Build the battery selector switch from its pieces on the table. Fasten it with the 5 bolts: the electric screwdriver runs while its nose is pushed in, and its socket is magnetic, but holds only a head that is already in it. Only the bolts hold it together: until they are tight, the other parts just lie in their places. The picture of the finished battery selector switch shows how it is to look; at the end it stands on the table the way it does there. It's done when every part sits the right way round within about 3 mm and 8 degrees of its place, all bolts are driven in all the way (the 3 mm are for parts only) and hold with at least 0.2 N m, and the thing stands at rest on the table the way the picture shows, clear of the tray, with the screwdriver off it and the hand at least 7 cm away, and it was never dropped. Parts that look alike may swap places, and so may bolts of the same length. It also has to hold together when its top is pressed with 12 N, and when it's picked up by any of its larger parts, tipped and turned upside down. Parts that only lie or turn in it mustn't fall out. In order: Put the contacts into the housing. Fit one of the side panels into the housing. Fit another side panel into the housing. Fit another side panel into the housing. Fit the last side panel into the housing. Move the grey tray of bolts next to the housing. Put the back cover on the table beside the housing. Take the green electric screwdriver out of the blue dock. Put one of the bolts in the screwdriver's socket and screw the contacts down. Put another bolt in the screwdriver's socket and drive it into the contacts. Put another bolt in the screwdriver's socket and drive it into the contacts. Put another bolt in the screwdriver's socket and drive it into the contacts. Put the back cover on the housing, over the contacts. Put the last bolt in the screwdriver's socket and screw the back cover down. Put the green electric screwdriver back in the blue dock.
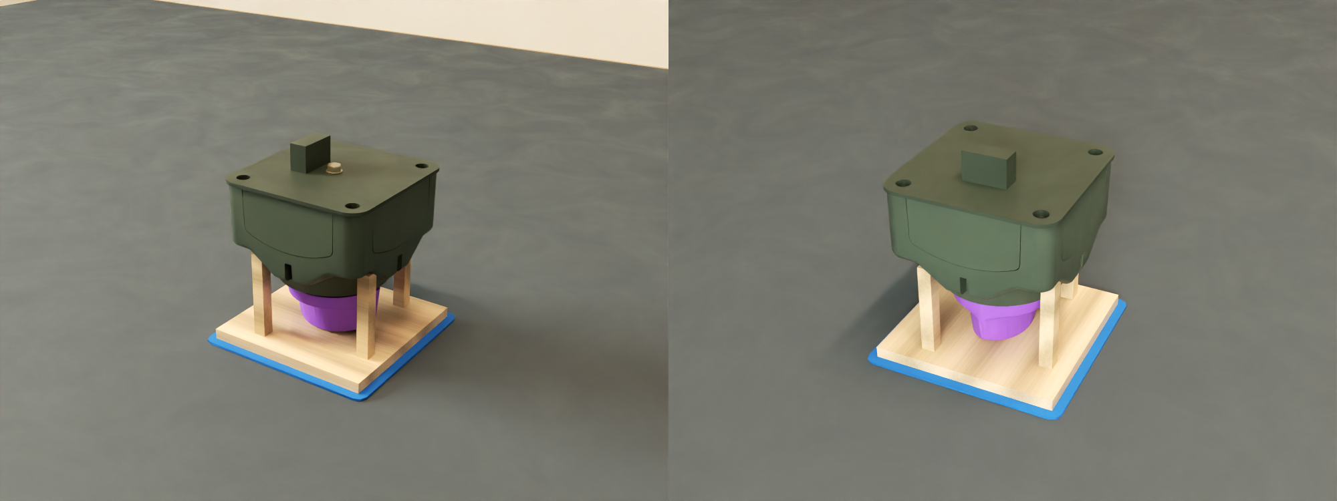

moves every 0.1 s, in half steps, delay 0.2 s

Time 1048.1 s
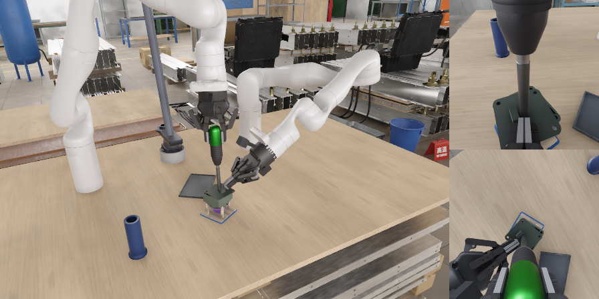C525 R490589458502600499400502508032e419486487 L498628461422554467462501592000e617562536

hold
hold
hold
hold
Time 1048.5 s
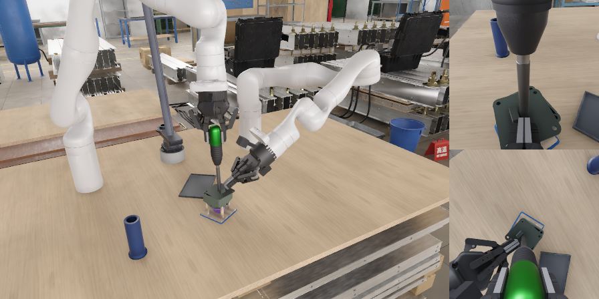C525 R490589458502600499400502508032e419486487 L498628461422554467462501592000e617562536

hold
hold
hold
hold
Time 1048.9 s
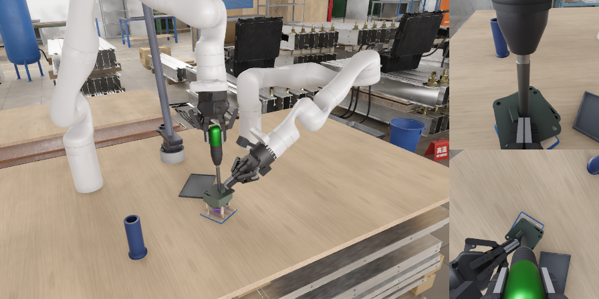C525 R490589458502600499400502508032e419486487 L498628461422554467462501592000e617562536

hold
hold
hold
hold
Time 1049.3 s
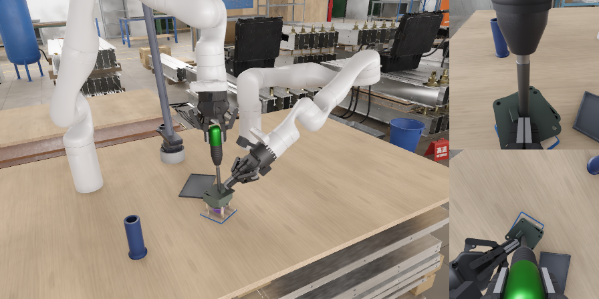C525 R490589458502600499400502508032e419486487 L498628461422554467462501592000e617562536

hold
hold
hold
hold
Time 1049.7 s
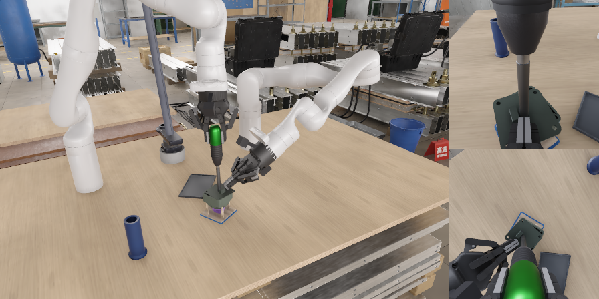C525 R490589458502600499400502508032e419486487 L498628461422554467462501592000e617562536

hold
hold
hold
hold
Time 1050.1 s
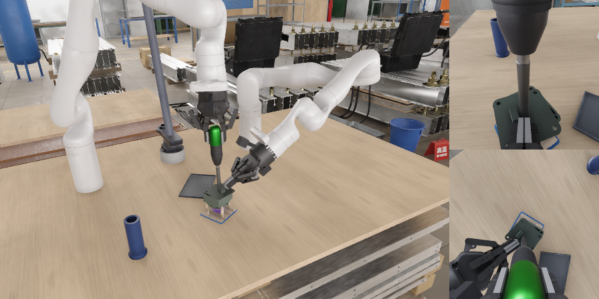C525 R490589458502600499400502508032e419486487 L498628461422554467462501592000e617562536

hold
hold
hold
hold
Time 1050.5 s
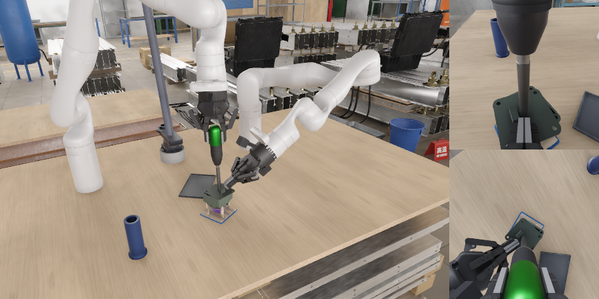C525 R490589458502600499400502508032e419486487 L498628461422554467462501592000e617562536

hold
hold
hold
hold
